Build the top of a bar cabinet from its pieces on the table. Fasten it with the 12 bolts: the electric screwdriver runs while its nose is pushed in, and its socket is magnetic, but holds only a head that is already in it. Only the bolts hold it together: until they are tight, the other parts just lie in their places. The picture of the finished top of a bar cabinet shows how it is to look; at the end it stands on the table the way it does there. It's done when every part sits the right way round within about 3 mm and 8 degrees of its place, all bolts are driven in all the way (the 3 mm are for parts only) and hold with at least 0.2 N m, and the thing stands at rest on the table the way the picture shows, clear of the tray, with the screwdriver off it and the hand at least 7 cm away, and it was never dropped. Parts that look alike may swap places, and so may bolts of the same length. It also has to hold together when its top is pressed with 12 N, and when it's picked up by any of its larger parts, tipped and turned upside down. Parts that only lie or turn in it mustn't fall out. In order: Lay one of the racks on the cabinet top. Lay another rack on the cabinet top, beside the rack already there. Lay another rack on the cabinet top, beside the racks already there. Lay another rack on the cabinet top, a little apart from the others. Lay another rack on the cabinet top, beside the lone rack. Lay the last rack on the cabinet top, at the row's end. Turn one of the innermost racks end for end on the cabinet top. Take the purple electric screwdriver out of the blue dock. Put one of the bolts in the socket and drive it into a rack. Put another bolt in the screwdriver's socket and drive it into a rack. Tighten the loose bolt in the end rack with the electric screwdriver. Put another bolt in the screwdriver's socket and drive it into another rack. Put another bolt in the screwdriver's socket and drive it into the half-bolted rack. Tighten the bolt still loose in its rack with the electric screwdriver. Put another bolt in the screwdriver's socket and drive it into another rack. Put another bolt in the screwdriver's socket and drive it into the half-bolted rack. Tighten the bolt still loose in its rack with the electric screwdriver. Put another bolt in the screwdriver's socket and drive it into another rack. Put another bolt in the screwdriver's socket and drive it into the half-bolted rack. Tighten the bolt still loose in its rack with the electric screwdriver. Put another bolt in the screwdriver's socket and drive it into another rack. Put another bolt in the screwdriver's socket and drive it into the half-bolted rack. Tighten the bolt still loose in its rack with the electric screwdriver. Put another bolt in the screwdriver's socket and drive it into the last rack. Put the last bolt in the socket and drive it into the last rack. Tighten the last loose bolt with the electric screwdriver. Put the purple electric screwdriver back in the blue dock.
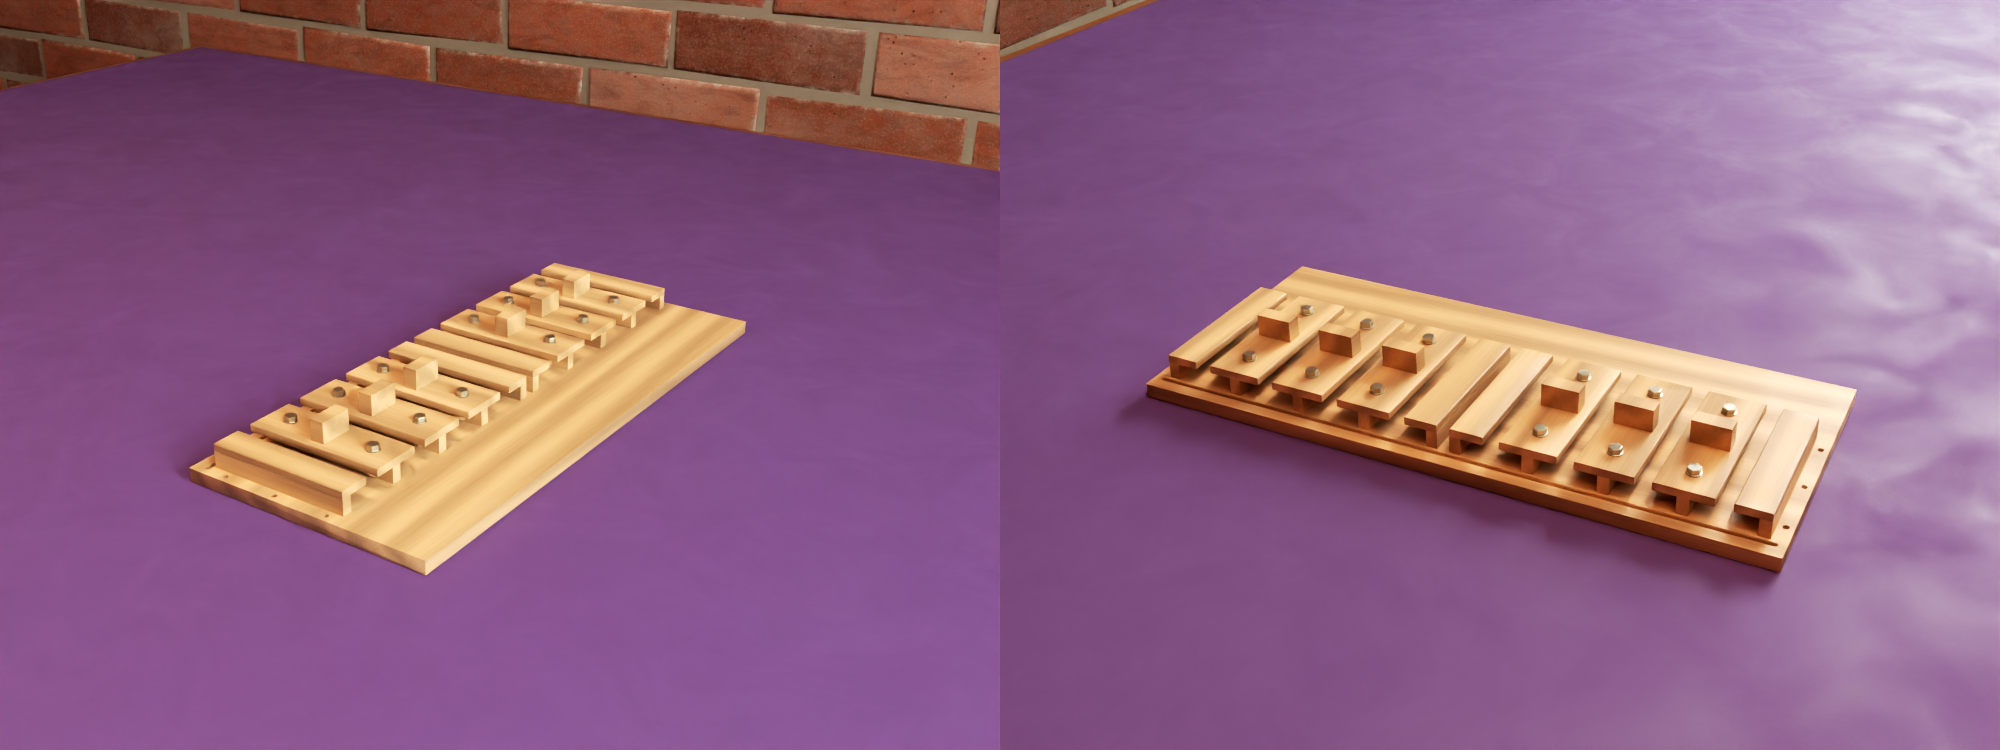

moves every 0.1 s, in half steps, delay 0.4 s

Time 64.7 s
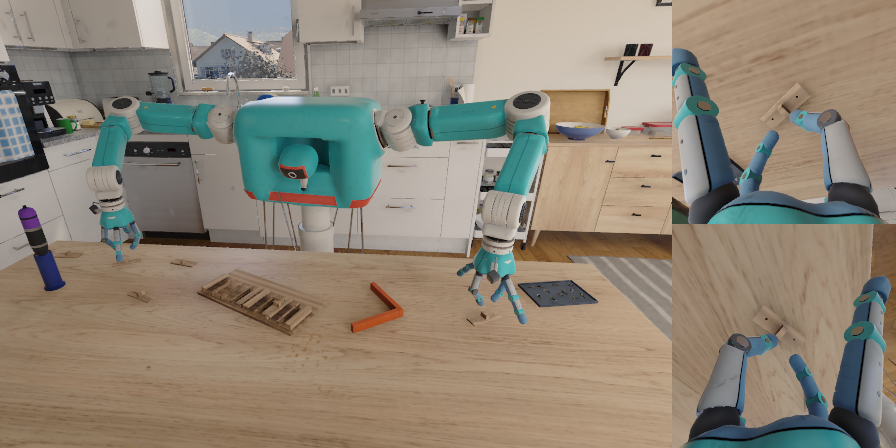C524 R340622493498600504593500536022t500482623i593500612m500518623r404500608e332534554 L581621419500600500406500465022t500518623i596500609m500482623r404500608e612531474

hold
hold
hold
hold
hold
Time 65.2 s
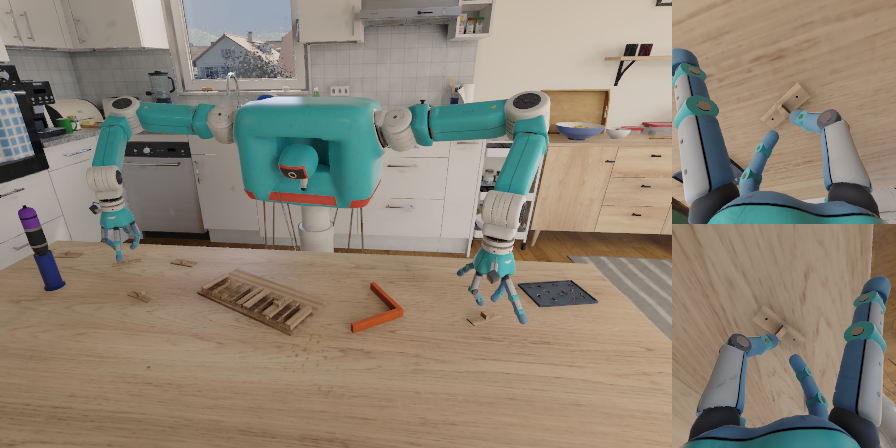C524 R340622493498600504593500536022t500482623i593500612m500518623r404500608e332534554 L581621419500600500406500465022t500518623i596500609m500482623r404500608e612531474

hold
hold
hold
hold
hold
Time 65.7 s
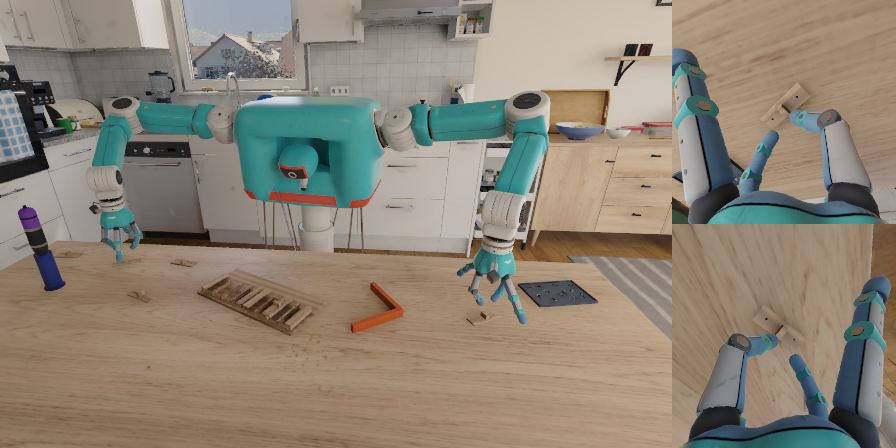C524 R340622493498600504593500536022t500482623i593500612m500518623r404500608e332534554 L581621419500600500406500465022t500518623i596500609m500482623r404500608e612531474

hold
hold
hold
hold
hold
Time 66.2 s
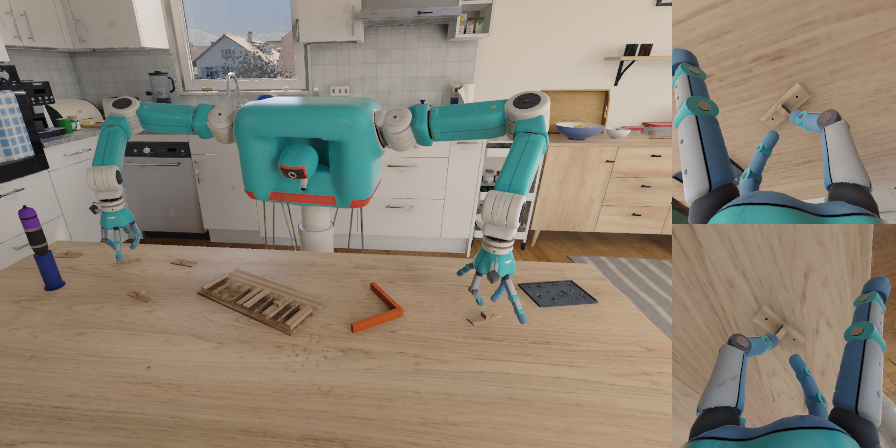C524 R340622493498600504593500536022t500482623i593500612m500518623r404500608e332534554 L581621419500600500406500465022t500518623i596500609m500482623r404500608e612531474

hold
hold
hold
hold
hold
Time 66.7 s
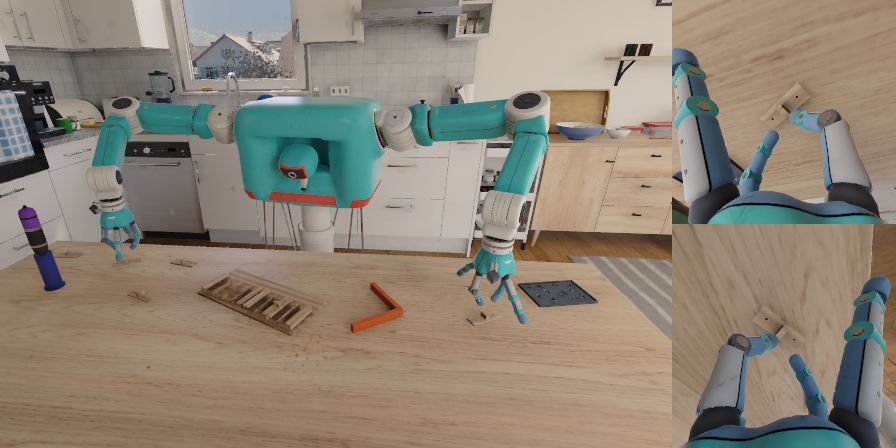C524 R340622493498600504593500536022t500482623i593500612m500518623r404500608e332534554 L581621419500600500406500465022t500518623i596500609m500482623r404500608e612531474

hold
hold
hold
hold
hold
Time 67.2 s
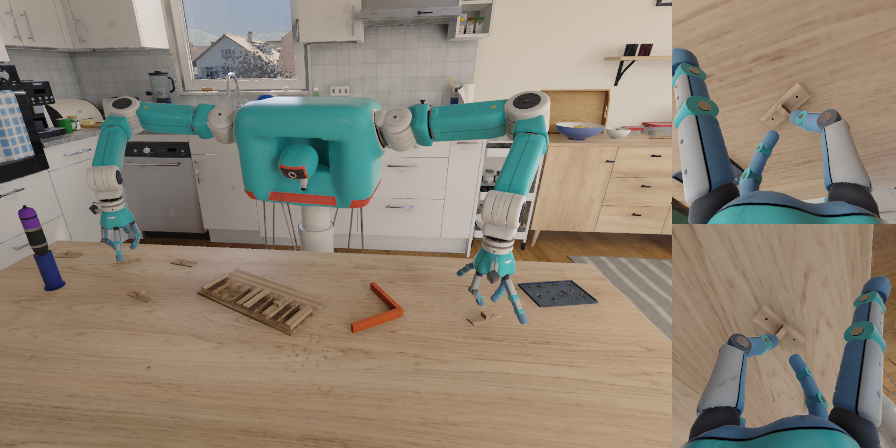C524 R340622493498600504593500536022t500482623i593500612m500518623r404500608e332534554 L581621419500600500406500465022t500518623i596500609m500482623r404500608e612531474

hold
hold
hold
hold
hold
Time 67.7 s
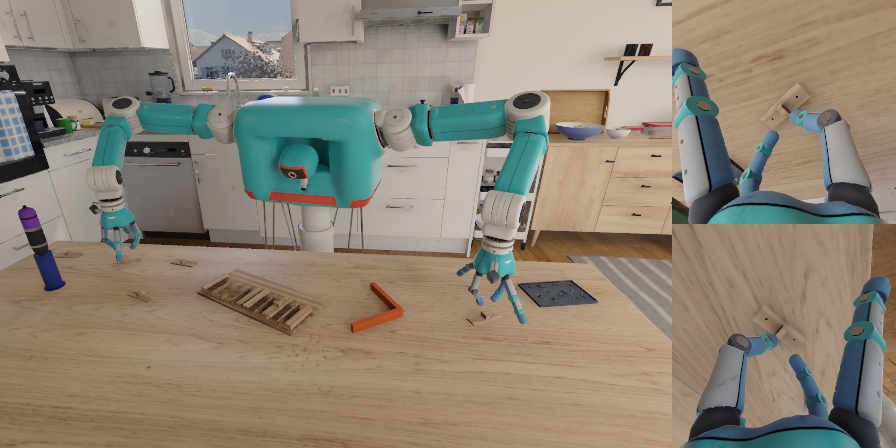C524 R340622493498600504593500536022t500482623i593500612m500518623r404500608e332534554 L581621419500600500406500465022t500518623i596500609m500482623r404500608e612531474

hold
hold
hold
hold
R500500500500498500500 L501500502
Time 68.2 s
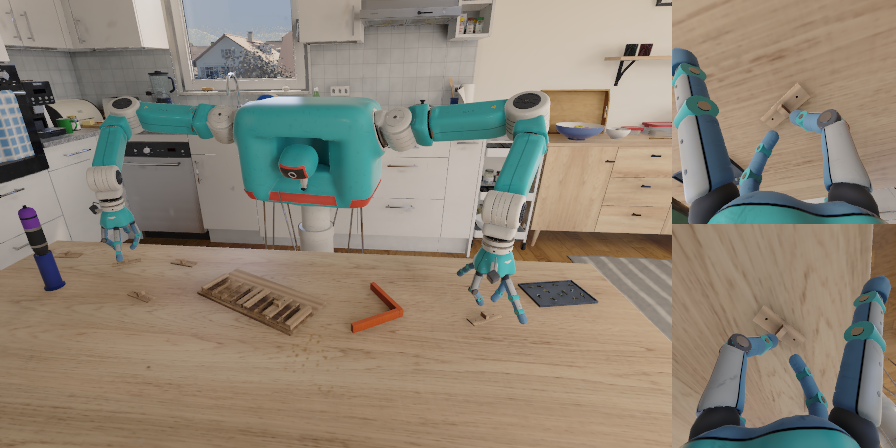C524 R340622493498600504593500536022t500482623i593500612m500518623r404500608e332534554 L581621419500600500406500465022t500518623i596500609m500482623r404500608e612531474

R496508501500494500500 L501508502
R494516502500492500500 L501518502
R494524502501490502500 L503526501499498503500e496506491
R494528502501490502500 L503530503
R496524501 L501524502
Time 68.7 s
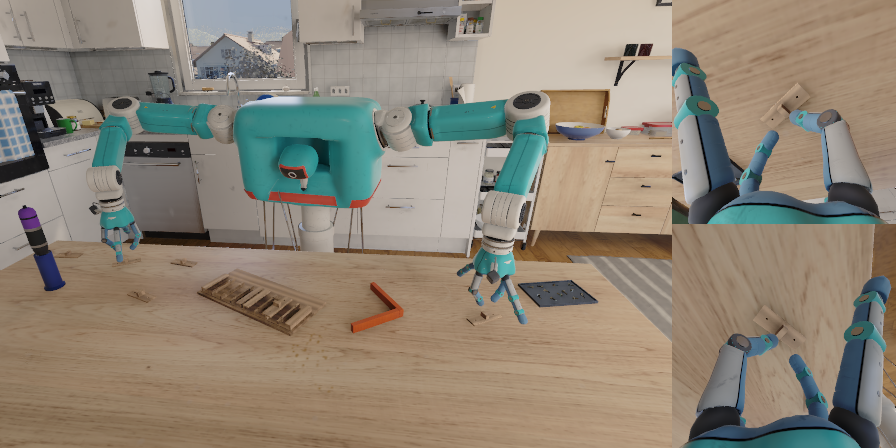C524 R340622493498600504593500537022t500482623i593500612m500518623r404500608e332534554 L581622419500600500406500465022t500518623i596500609m500482623r404500608e612531474

R498518501 L499520503
R500510500 L500510500
R500504500 L503504501
R501500502 L503500501
R501498502
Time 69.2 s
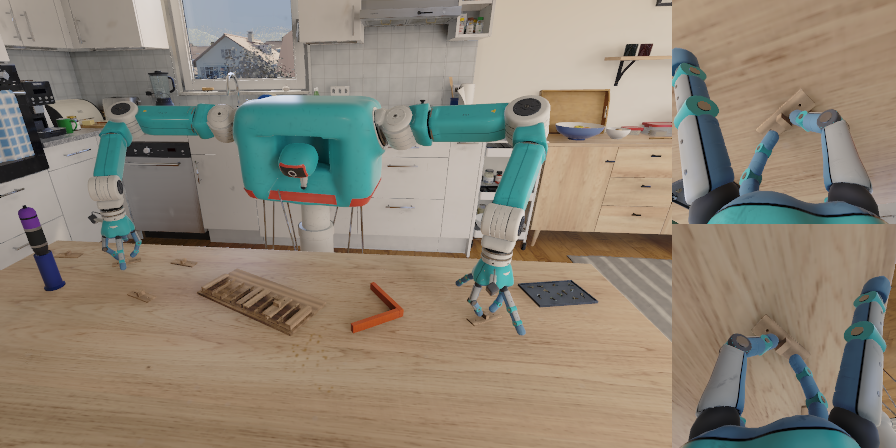C524 R338629493497600505590500543022t500482623i593500612m500518623r404500608e331538552 L582629420499600500407499464022t500518623i596500609m500482623r404500608e611533472

hold
hold
hold
hold
hold
hold
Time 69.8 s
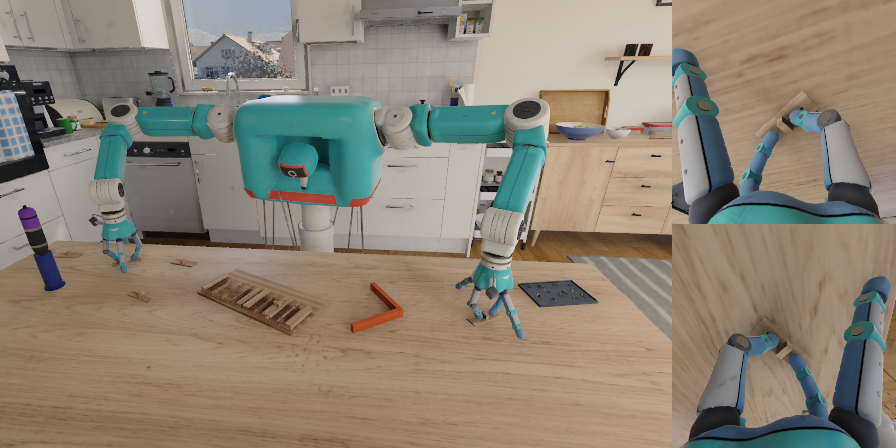C524 R338631493497600505590500543022t500482623i593500612m500518623r404500608e331539552 L582631420499600500407499464022t500518623i596500609m500482623r404500608e611534471

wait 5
Lt500496500m500505500
hold
hold
Lt500496501m500505500
Lt500496500m500505500
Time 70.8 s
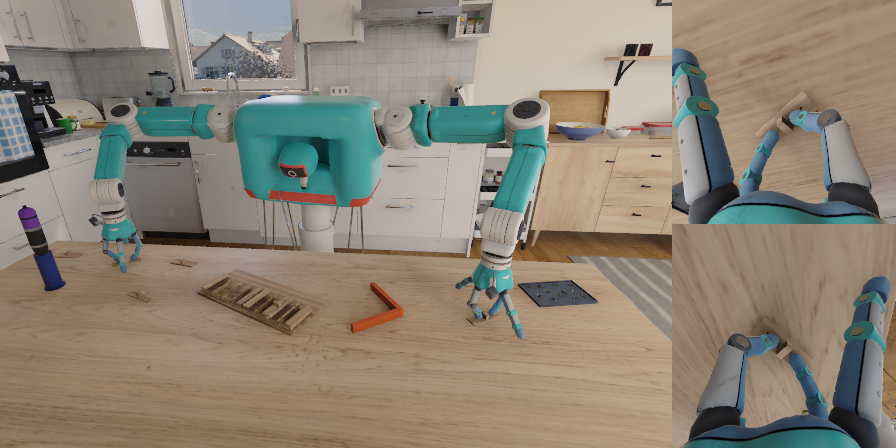C524 R338631493497600505590500543022t500482623i593500612m500518623r404500608e331539552 L582631420499600500407499464022t500518623i596500609m500482623r404500608e611534471

Lt500496500m500505500
Lt500495500m500506500
Lt500495500m500506500
Lt500499500m500502499
Lt500497497i499500501m500506496r501500502
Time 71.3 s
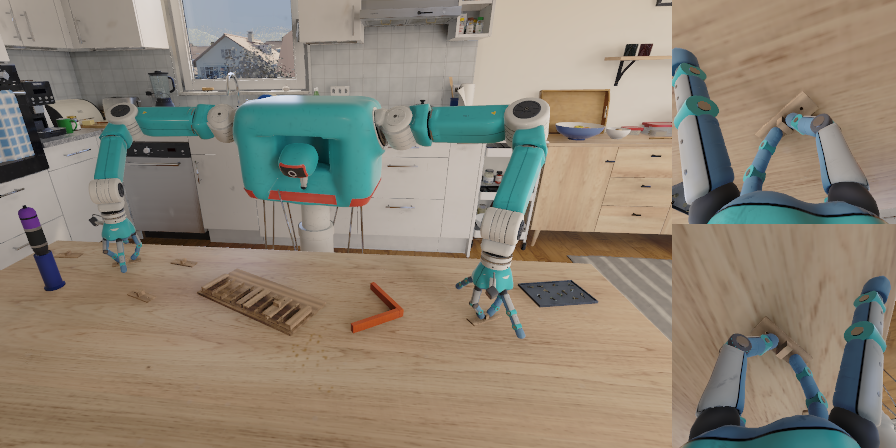C524 R338631493497600505590500543022t500482623i593500612m500518623r404500608e331539552 L582631420499600500407499464009t500512623i596500609m500489623r404500608e611534471

Li497500502r503500502
Lt500494497i496500503m500508496r504500503
Lt500494498i497500503m500507497r505500504
Li495500504
Li495500504
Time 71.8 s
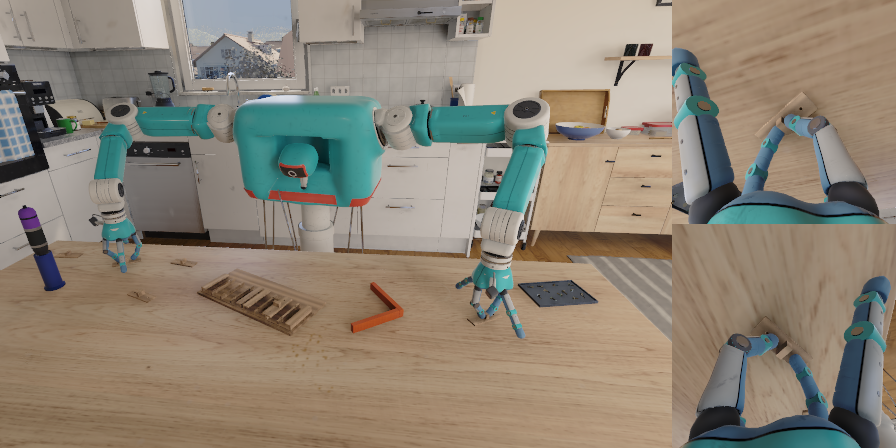C524 R338631493497600505590500543022t500482623i593500612m500518623r404500608e331539552 L582631420499600500407499464005t500510623i596500609m500492623r404500609e611534471

Rt500502500m500497500 Li497500503m500508497r503500502
Rt500505500m500494500 L498492501i498500501r504500503
L498484501
Rt500505500m500494499 L500472500i501500499m500508496
Rt500505500m500494499 L500462500r502500501
